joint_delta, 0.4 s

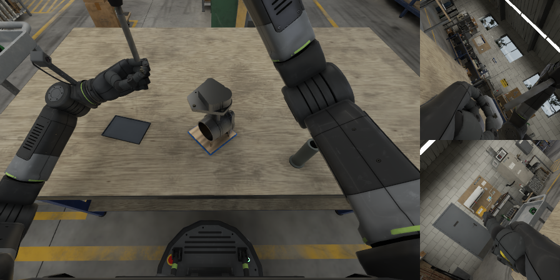R joints 89 -2 -38 79 105 -53 63, 428 200 1275, -68 73 1, 73 68 3, 0, tips 64 96 79, 22 46 74, 5 43 74, -11 42 74, -29 44 74. L joints 35 44 -19 100 143 -54 22, 464 147 1023, -42 -87 24, -90 43 -4, 0, tips 18 -40 106, 19 -54 107, 7 -45 63, -10 -43 56, -22 -42 51. Torso joints 200. Base. Head 0 50. Camera 138 2 1269, 53 0 -85, 0 -100 0

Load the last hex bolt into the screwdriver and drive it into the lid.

R502500500499500498499500t500500500i500500496m500501496r500501497l500500499 Lt501495497i500503499r500500500l500500500 B500500500
